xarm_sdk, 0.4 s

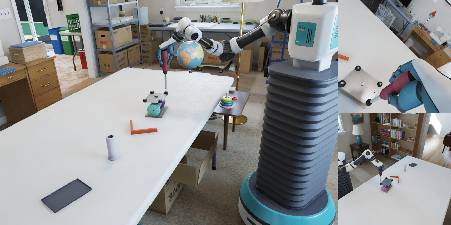R 500 -548 284, 8 -1 -100, 71 -70 7, 22, tips 15 30 124, 24 65 125, 6 68 125, -10 43 56, -22 42 50. Base. Camera 1350 684 682, -52 -74 -43, -81 59 -4
arm.set_servo_cartesian([500.5, -547.6, 284.2, 176.2, -2.6, 45.5])
arm.set_gripper_position(196)
arm.move_thumb(15.0, 29.7, 123.9)
arm.move_index(23.5, 65.2, 125.1)
arm.move_middle(5.6, 68.4, 124.9)
arm.move_ring(-10.1, 43.1, 55.9)
arm.move_little(-21.7, 42.0, 50.5)
base.move(0.0, 0.0, 0.0)

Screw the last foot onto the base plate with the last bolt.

arm.set_servo_cartesian([499.8, -547.1, 281.4, 176.2, -2.6, 45.5])
arm.set_gripper_position(63)
arm.move_thumb(16.6, 47.5, 117.9)
arm.move_index(22.1, 57.3, 122.8)
arm.move_middle(5.5, 57.5, 120.9)
arm.move_ring(-10.3, 43.3, 55.8)
arm.move_little(-21.0, 41.2, 51.1)
base.move(0.1, 0.0, 0.0)
